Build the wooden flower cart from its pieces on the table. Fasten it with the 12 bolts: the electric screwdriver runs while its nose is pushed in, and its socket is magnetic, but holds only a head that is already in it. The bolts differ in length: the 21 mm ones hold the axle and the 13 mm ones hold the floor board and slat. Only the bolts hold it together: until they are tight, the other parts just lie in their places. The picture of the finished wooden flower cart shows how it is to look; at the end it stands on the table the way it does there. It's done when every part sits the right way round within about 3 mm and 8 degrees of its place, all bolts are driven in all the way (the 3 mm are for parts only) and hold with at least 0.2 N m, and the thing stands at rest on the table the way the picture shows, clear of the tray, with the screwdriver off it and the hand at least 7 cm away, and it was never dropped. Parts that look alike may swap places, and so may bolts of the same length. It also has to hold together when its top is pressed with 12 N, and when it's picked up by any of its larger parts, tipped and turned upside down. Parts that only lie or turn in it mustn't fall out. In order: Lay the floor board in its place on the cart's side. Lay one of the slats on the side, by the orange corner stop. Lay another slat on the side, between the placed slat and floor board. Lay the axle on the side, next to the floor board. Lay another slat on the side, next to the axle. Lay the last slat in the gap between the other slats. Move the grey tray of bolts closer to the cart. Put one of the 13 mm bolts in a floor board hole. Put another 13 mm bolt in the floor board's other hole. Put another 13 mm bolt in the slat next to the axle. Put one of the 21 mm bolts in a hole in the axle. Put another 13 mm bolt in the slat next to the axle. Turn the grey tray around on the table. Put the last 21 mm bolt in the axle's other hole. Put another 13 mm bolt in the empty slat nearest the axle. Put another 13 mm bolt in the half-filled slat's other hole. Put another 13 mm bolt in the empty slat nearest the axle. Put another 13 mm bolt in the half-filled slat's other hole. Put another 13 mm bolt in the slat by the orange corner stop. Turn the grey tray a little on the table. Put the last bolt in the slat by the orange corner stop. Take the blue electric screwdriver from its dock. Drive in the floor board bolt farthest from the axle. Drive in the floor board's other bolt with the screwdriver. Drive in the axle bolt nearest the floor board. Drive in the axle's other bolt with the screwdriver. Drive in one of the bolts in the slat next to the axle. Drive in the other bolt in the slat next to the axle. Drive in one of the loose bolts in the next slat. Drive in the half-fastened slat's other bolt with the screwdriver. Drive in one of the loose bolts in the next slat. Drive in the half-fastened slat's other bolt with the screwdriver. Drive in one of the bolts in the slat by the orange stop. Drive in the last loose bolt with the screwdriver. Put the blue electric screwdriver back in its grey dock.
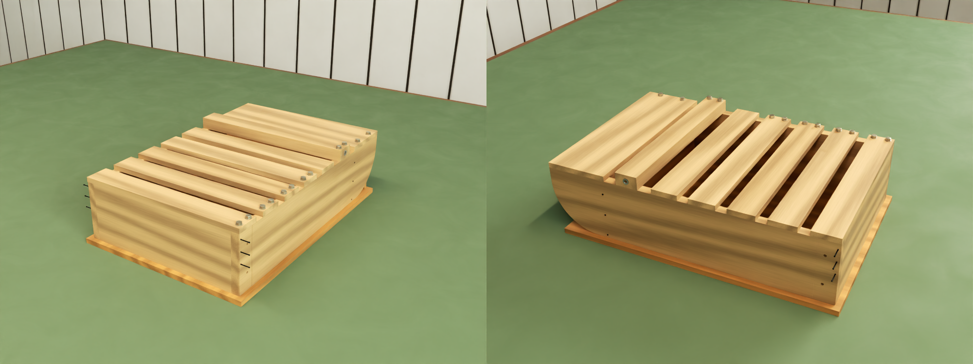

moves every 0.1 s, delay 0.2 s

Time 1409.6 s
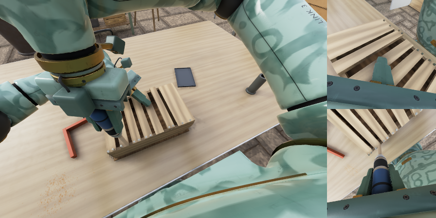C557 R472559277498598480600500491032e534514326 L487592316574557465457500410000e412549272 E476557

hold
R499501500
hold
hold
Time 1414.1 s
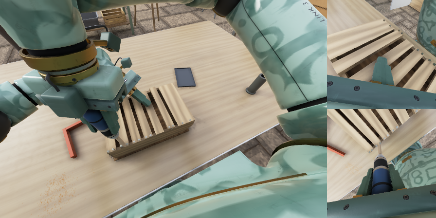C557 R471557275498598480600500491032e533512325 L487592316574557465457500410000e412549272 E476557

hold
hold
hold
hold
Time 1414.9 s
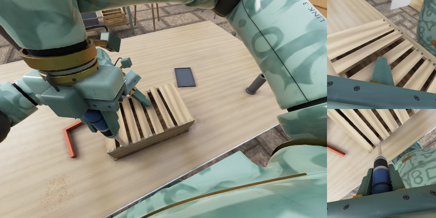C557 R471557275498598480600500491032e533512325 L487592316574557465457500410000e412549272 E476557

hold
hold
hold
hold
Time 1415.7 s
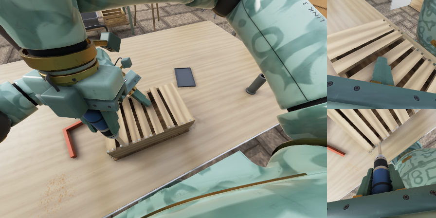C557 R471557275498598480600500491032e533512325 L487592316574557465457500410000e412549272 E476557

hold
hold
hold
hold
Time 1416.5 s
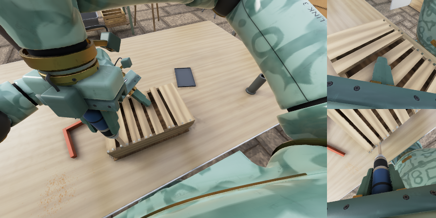C557 R471557275498598480600500491032e533512325 L487592316574557465457500410000e412549272 E476557

hold
hold
hold
hold
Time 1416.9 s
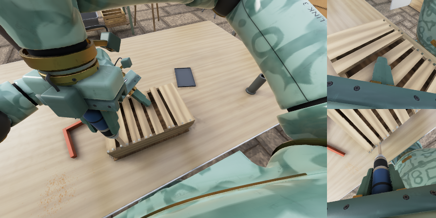C557 R471557275498598480600500491032e533512325 L487592316574557465457500410000e412549272 E476557

hold
hold
hold
hold
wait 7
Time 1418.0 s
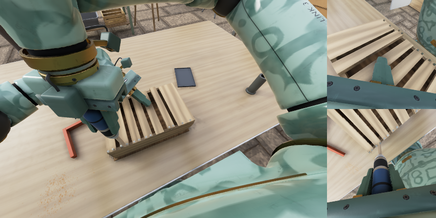C557 R471557275498598480600500491032e533512325 L487592316574557464457500410000e412549272 E476557

hold
hold
hold
hold
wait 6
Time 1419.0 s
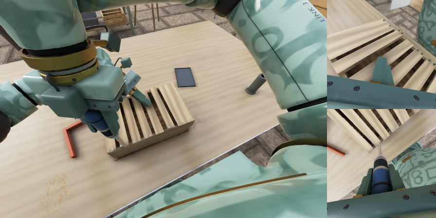C557 R471557275498598480600500491032e533512325 L487592316574557464457500410000e412549272 E476557

hold
hold
hold
hold
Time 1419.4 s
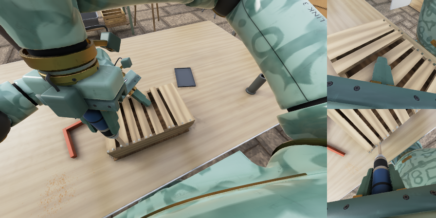C557 R471557275498598480600500491032e533512325 L487592316574557464457500410000e412549272 E476557

hold
hold
hold
hold
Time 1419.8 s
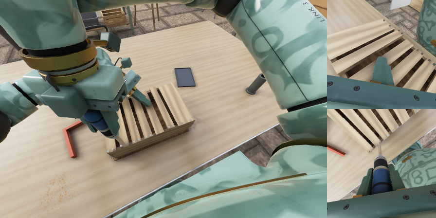C557 R471557275498598480600500491032e533512325 L487592316574557464457500410000e412549272 E476557

hold
hold
hold
hold
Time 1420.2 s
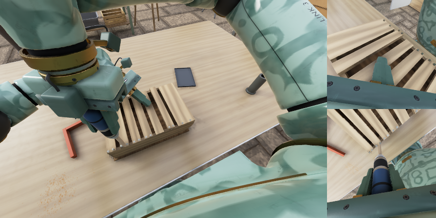C557 R471557275498598480600500491032e533512325 L487592316574557465457500410000e412549272 E476557

hold
hold
hold
hold
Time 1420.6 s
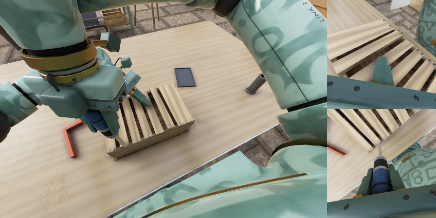C557 R471557275498598480600500491032e533512325 L487592316574557464457500410000e412549272 E476557

hold
hold
hold
hold
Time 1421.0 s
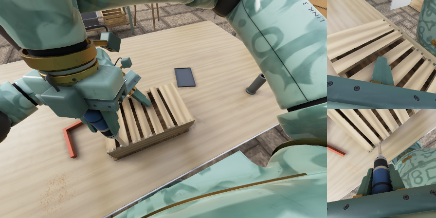C557 R471557275498598480600500491032e533512325 L487592316574557464457500410000e412549272 E476557

hold
hold
hold
hold
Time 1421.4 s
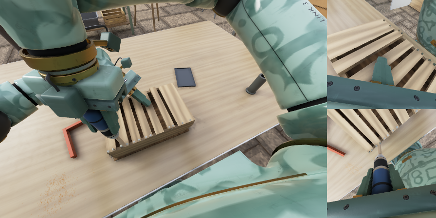C557 R471557275498598480600500491032e533512325 L487592316574557465457500410000e412549272 E476557

hold
hold
hold
hold
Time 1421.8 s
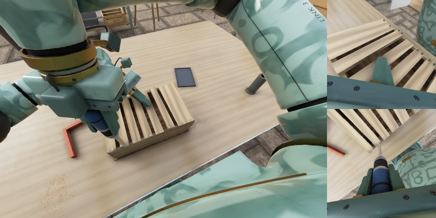C557 R471557275498598480600500491032e533512325 L487592316574557465457500410000e412549272 E476557

hold
hold
hold
hold
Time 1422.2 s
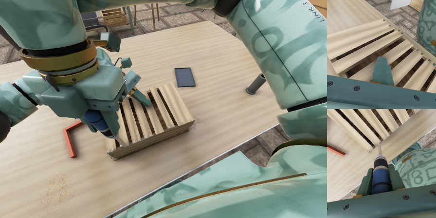C557 R471557275498598480600500491032e533512325 L487592316574557465457500410000e412549272 E476557

hold
hold
hold
hold
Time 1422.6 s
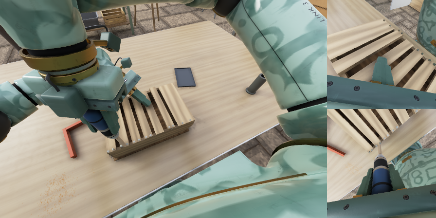C557 R471557275498598480600500491032e533512325 L487592316574557465457500410000e412549272 E476557

hold
hold
hold
R501500501
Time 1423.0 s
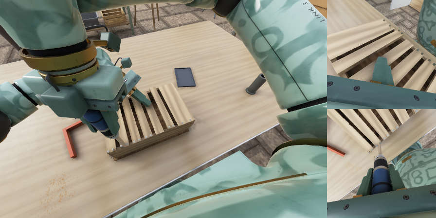C557 R471557275498598480600500491032e533512325 L487592316574557465457500410000e412549272 E476557

R502500502
R503501503
R503502504
R502502503
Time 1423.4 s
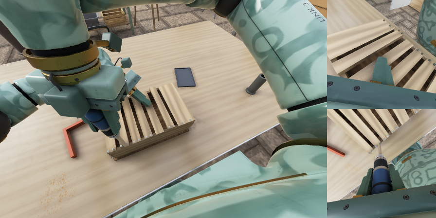C557 R472558276498598480600500491032e534513325 L487592316574557465457500410000e412549272 E476557

hold
R500501500
R499503501
hold
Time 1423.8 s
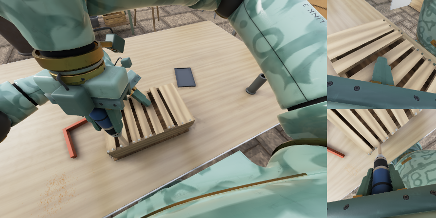C557 R472559277498598480600500491032e534513326 L487592316574557465457500410000e412549272 E476557

R500501500
hold
R499501500
hold
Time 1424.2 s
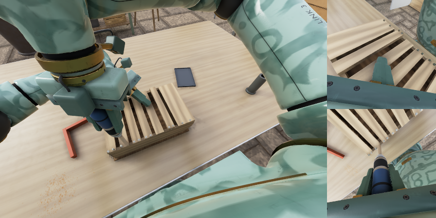C557 R472560277498598480600500491032e534514326 L487592316574557465457500410000e412549272 E476557

R498500500
hold
hold
hold
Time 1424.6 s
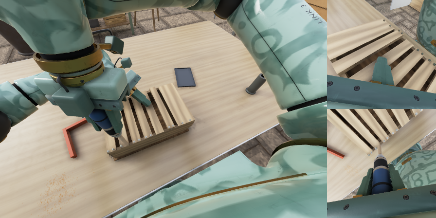C557 R471560277498598480600500491032e534514326 L487592316574557465457500410000e412549272 E476557

hold
hold
hold
hold
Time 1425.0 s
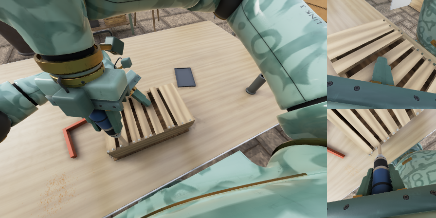C557 R471560277498598480600500491032e534514326 L487592316574557465457500410000e412549272 E476557

hold
hold
hold
hold
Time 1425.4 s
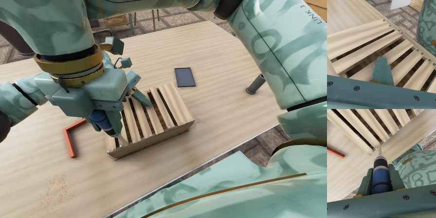C557 R471560277498598480600500491032e534514326 L487592316574557465457500410000e412549272 E476557

hold
hold
hold
hold
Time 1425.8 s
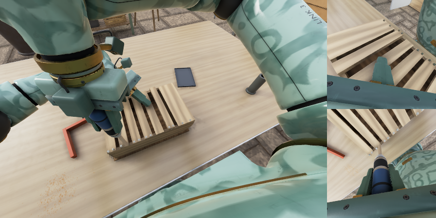C557 R471560277498598480600500491032e534514326 L487592316574557464457500410000e412549272 E476557

hold
hold
hold
hold
